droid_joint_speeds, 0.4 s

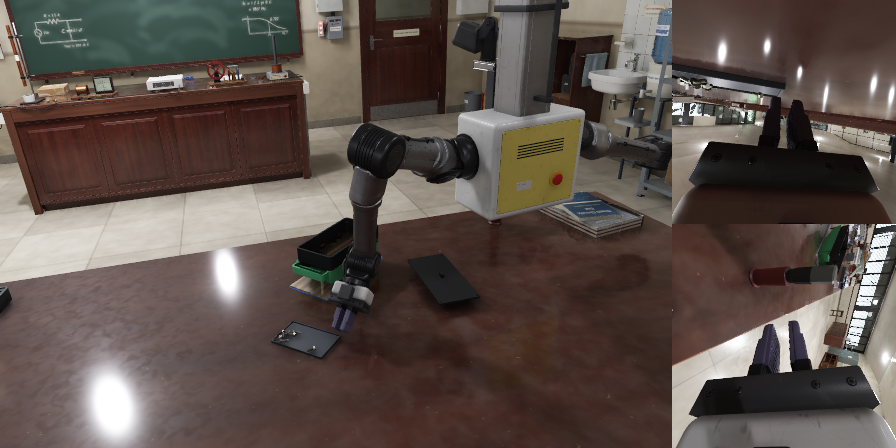R joints -25 72 22 133 131 -75 -161, 276 -290 183, -17 85 -50, -10 49 87, 15. L joints 53 133 -135 128 18 -64 -12, -156 629 37, -47 59 -66, -78 -63 -1, 12. Torso joints 243. Base. Camera -1137 987 779, 86 -32 -41, -37 -93 -6

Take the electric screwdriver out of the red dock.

[0.00, 0.00, 0.02, 0.00, 0.01, -0.01, 0.01, 0.84, -0.92, 0.18, 0.56, 0.39, 0.08, 0.24, 0.31, 0.87, -0.006, 0.000, 0.000, 0.000]
